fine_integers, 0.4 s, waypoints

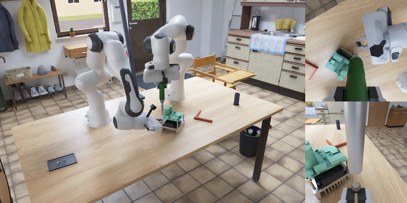R 514 -143 141, 17 96 -22, 98 -18 0, 4. L 517 -131 362, 0 1 -100, -42 -91 0, 30. Camera 1548 -870 845, -76 50 -41, 56 83 -3
51449,-14284,14076,-15127,-12663,-12104,396,51657,-13071,36206,-30632,6697,81,3049

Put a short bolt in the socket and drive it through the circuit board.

51451,-14314,14083,-15122,-12660,-12111,436,51759,-13246,34854,-30720,6738,7,37
